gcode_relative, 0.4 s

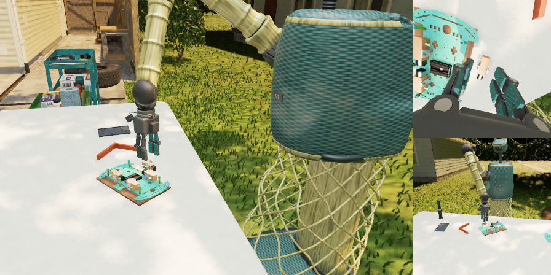R 647 -133 73, 0 0 -100, -83 -55 -1, 46. Base. Camera 777 937 599, -29 -87 -40, -95 31 3

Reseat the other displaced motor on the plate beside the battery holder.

G91 G1 X-0.2 Y0.5 Z-28.0 A-0.2 B0.5 C0.0 S46.2
